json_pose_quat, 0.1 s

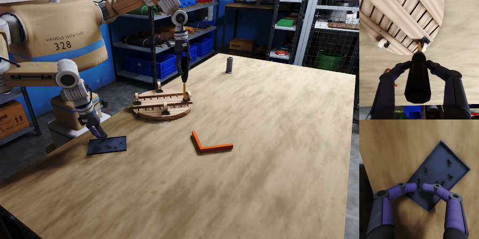R 422 -208 22, 4 22 -97, 98 -18 0, 8, tips 0 -12 130, 0 12 131. L 545 243 189, 13 -2 -99, 5 100 -2, 26, tips 0 21 145, 0 -21 146. Base. Camera 1130 -748 606, -45 73 -51, 85 52 0
{"right": {"position": [0.422, -0.208, 0.022], "rotation": [0.072, -0.764, -0.636, -0.086], "gripper": 0.008, "thumb": [0.000, -0.012, 0.130], "index": [0.000, 0.012, 0.131]}, "left": {"position": [0.545, 0.243, 0.189], "rotation": [0.068, 0.023, 0.997, -0.009], "gripper": 0.026, "thumb": [0.000, 0.021, 0.145], "index": [0.000, -0.021, 0.146]}, "base": [0.000, 0.000, 0.000]}

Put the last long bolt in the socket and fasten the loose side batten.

{"right": {"position": [0.422, -0.209, 0.022]}, "left": {"position": [0.546, 0.245, 0.189], "gripper": 0.011, "thumb": [0.000, -0.011, 0.128], "index": [0.000, 0.023, 0.120]}}
